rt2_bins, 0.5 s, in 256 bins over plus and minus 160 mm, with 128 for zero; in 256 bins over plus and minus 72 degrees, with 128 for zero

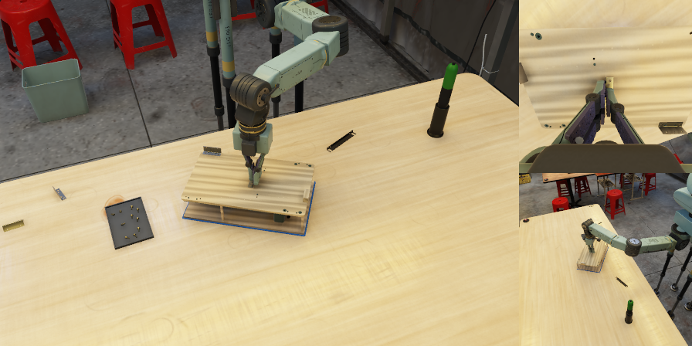R 791 -274 852, 0 0 -100, -54 -84 0, 0. Base. Camera 1669 -549 1713, -70 23 -68, 33 94 -3

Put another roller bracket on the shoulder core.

0 127 139 151 128 128 152 255 128 128 128
